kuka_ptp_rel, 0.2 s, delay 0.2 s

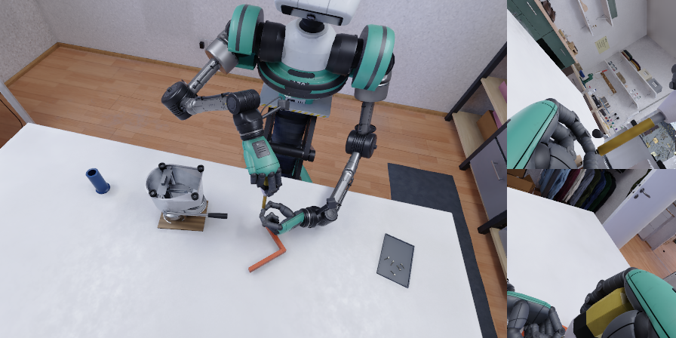R joints 66 33 -45 113 53 -81 21, 521 -29 256, 12 8 -99, 78 62 14, 26, tips 15 24 124, 24 65 125, 6 65 125, -10 43 56, -22 42 51. L joints 24 12 -23 77 123 -49 -7, 520 -36 125, -25 -95 19, -97 25 -3, 0, tips 17 -41 106, 19 -53 107, 7 -45 63, -11 -43 56, -22 -42 51. Torso joints 228. Base. Camera 925 -6 851, -60 -9 -80, -22 97 5

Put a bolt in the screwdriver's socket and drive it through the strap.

R: PTP_REL {A1 0.31, A2 -0.15, A3 0.09, A4 -0.21, A5 0.18, A6 -0.21, A7 -0.06}
R: GRIP(11.5)
